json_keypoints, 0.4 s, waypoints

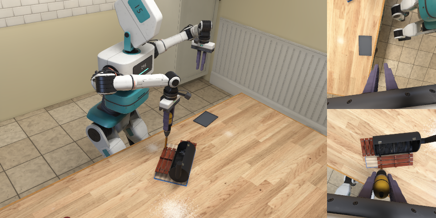R 423 -210 195, 0 0 -100, 0 -100 0, 36. L 373 291 298, 0 -1 -100, -100 0 0, 17. Base. Camera 935 -1310 1094, -37 75 -55, 88 48 6
{"right": {"points": [423.7, -209.2, 314.5, 423.2, -181.8, 194.4, 423.3, -237.3, 194.6]}, "left": {"points": [372.6, 291.4, 417.9, 354.2, 290.5, 298.0, 390.8, 290.6, 297.9]}, "base": [0.0, 0.0, 0.000]}

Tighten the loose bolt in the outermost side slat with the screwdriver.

{"right": {"points": [422.7, -209.8, 308.9, 422.6, -186.9, 188.9, 422.6, -232.9, 189.0]}, "left": {"points": [372.4, 291.4, 418.0, 354.0, 290.6, 298.0, 390.6, 290.7, 298.0]}}
